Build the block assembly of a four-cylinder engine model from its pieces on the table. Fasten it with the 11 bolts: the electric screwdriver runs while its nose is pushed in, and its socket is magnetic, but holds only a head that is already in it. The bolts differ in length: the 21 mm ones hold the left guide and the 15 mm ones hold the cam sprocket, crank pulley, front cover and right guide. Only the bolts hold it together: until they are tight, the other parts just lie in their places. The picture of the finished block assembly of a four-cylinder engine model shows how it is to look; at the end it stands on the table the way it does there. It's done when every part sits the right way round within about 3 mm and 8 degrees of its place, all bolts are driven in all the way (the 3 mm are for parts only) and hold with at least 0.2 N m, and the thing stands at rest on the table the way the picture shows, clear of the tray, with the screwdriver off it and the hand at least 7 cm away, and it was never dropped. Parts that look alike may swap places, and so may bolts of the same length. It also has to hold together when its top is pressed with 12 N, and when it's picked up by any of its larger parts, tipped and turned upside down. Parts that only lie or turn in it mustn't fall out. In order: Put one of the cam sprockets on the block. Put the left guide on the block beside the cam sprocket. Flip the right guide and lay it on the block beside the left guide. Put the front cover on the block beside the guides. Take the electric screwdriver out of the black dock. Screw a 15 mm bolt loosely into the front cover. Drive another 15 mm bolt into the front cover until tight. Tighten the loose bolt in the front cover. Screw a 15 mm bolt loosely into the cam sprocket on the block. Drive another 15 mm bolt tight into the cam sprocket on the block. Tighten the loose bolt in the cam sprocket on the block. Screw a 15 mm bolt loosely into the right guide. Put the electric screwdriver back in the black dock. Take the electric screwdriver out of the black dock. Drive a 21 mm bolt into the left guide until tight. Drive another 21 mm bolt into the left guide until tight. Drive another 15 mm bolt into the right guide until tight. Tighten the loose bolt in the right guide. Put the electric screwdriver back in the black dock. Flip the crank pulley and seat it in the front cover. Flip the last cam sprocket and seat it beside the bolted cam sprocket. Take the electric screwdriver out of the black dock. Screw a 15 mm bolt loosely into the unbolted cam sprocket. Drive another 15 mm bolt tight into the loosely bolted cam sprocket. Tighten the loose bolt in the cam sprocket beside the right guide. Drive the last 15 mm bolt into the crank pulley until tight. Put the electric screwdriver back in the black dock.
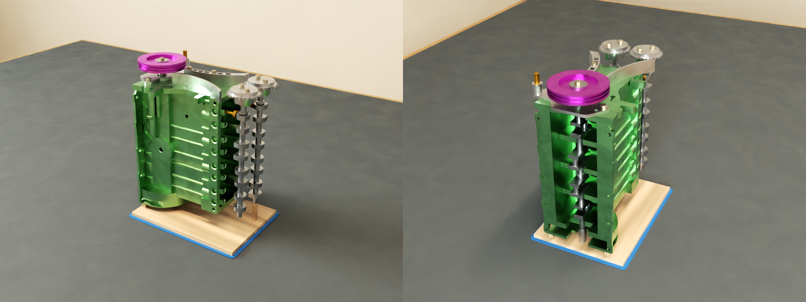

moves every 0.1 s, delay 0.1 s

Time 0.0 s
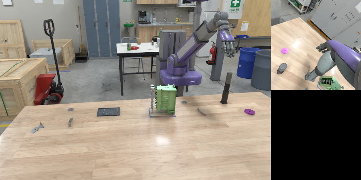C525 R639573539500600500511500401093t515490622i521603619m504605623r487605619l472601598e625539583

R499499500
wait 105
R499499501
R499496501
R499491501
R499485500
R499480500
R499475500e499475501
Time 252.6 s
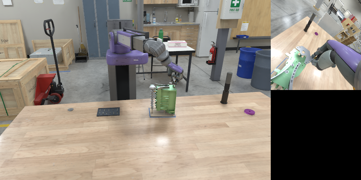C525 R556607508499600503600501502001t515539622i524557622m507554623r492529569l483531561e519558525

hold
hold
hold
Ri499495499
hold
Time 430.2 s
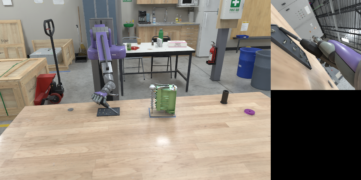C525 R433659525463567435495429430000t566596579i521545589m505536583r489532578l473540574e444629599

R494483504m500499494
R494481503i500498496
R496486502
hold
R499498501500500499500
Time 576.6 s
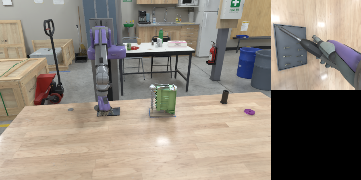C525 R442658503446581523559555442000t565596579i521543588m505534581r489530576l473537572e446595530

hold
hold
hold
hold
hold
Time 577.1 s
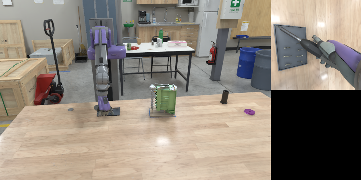C525 R442657503446581523559555442000t565596579i521543588m505534581r489530576l473537572e446595530

hold
hold
hold
hold
R500497501499500501500
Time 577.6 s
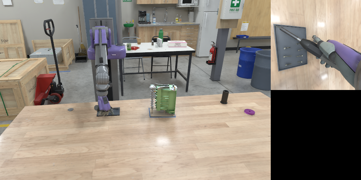C525 R442657503446581523559555442000t565596579i521543588m505534581r489530576l473537572e446595530

R500497501497498498500
R502499499495495493500
R503501498493492488500
R503502498492491486500l500499498
R503501498491491485500
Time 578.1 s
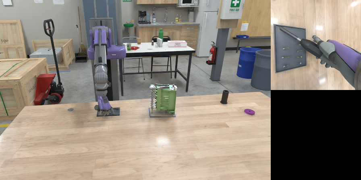C525 R444658502454588513568545442000t565596579i521543588m505534581r489530576l473537572e441595534

R504501498491491485500
R504501499491491485500
R504501499492491485500
R503501498492491485500l500499497
R504500498491491485500
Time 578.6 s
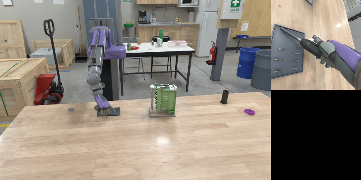C525 R447659500476597496584519449000t565597579i521543588m505534581r489530575l472537571e431599538

R504499499491491485500
R504499499491491485500r500500495
R504499499491491485500
R504499499492491485500
R504499499492491484500
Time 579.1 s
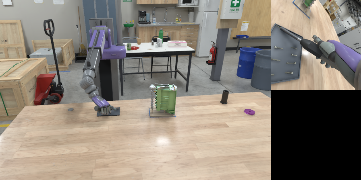C525 R450660498502598479592490461000t564597579i521543588m505534581r489530575l472536571e421606540

R504499499492491484500
R504498499491491485500
R504497500491491485500
R503497500492491484500m501499494
R503497499492491484500
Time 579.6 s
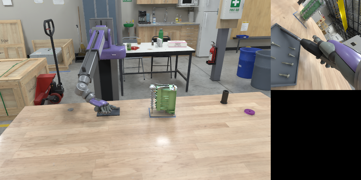C525 R453659496529590468590463477000t565597579i521543588m505534581r489530575l472536571e412616539

R504497500492491485500
R503496500492492485500
R503496500492492485500
R503496500492492485500
R502497500494493487500i500498496
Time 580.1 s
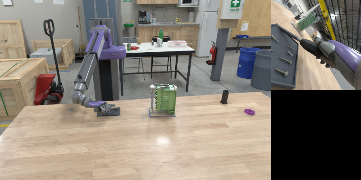C525 R456657495556574462579439496000t565596579i521543587m505534581r489530575l472536571e407627535

R500501499498496491500
R499504500502499495500
R499504500504500498500i500498495
R500502500503500499500
R500500501
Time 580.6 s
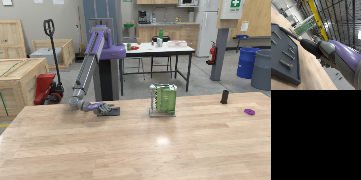C525 R457658495566567464571430501000t565596579i521542587m505534581r489530575l472536571e405633532

hold
hold
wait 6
R499497500
R498493498
R497487497
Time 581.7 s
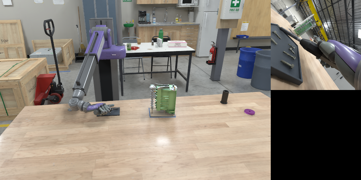C525 R457658495566567465571429500000t565596579i521542587m505533581r489530575l472536571e405633532

R496482496
R496482497
R497488499
hold
hold
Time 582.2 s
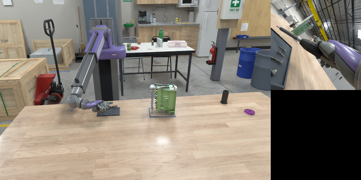C525 R456652493566567465571430500000t565596579i521542587m505533581r489530575l472536571e404628531

hold
R499498501501500501500
hold
hold
hold
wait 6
